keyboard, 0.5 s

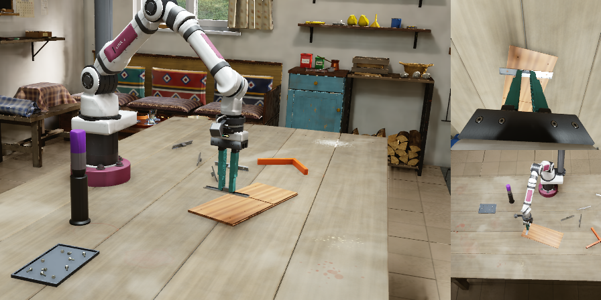R 21 402 1231, -1 100 -1, -88 0 48, 17. Camera 1242, 1 25 97, 100 -4 0

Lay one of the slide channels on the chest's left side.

> d62 f4 w91 e4 x17
